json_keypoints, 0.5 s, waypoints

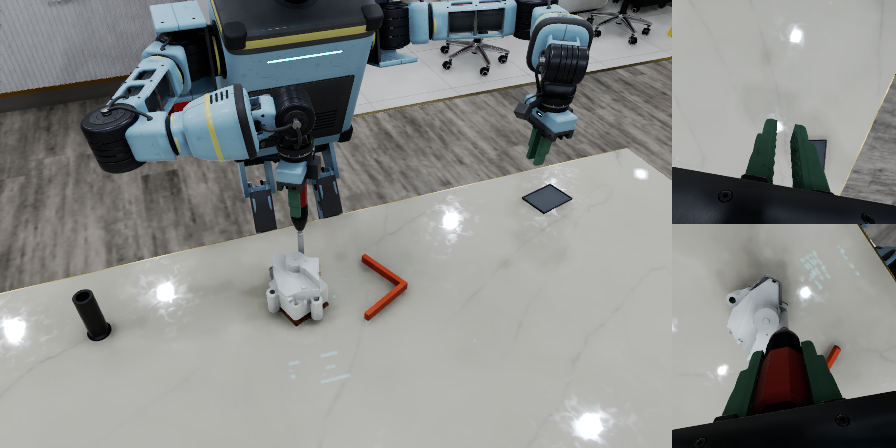R 428 -106 238, 0 -1 -100, -86 51 -1, 33. L 478 410 267, 0 -1 -100, -100 2 0, 15. Camera 1219 -309 910, -70 25 -67, 34 94 0
{"right": {"points": [427.8, -105.5, 357.6, 451.3, -119.9, 237.8, 405.2, -92.8, 237.5]}, "left": {"points": [477.9, 411.3, 387.4, 461.0, 410.8, 267.3, 495.9, 410.0, 267.5]}}

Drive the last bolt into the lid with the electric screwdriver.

{"right": {"points": [428.9, -106.4, 356.5, 446.6, -116.9, 236.6, 412.0, -96.6, 236.5]}, "left": {"points": [478.0, 411.3, 387.2, 461.1, 410.8, 267.1, 495.9, 409.9, 267.3]}}
